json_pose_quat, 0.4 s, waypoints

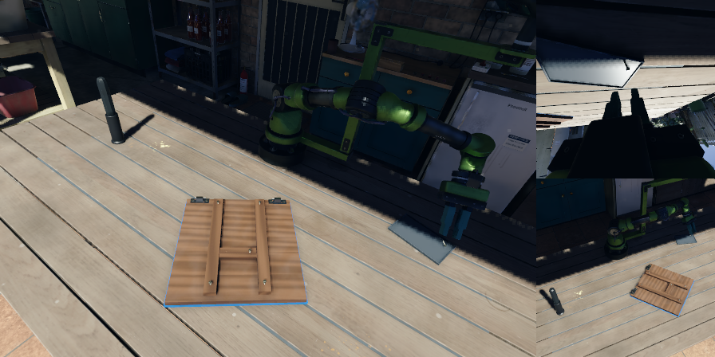R 100 562 62, 56 15 -81, -26 97 0, 20. Camera 792 431 593, -67 -40 -62, -57 82 8
{"arm": {"position": [0.100, 0.562, 0.062], "rotation": [0.304, -0.123, 0.944, 0.041], "gripper": 0.020}}

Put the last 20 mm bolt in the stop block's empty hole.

{"arm": {"position": [0.093, 0.568, 0.043], "rotation": [0.318, -0.197, 0.925, 0.069]}}
